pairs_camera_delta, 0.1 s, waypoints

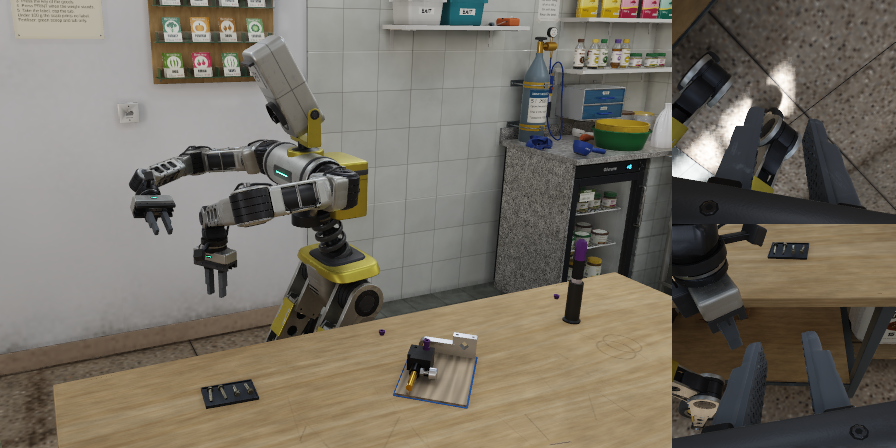R -474 15 1760, 45 67 -59, -81 3 -58, 27. L -321 180 1731, -1 95 30, -87 -16 47, 30. Base. Camera 779, 1 -95 -30

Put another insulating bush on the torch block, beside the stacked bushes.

R: position x=+7 y=+5 z=-19 rotation rx=+0.0 ry=-2.1 rz=-0.6 | L: position x=+10 y=+3 z=-12 rotation rx=+0.0 ry=-2.7 rz=-0.8 grip=+1 | base forward=+1 left=+0 turn_left=+7.3
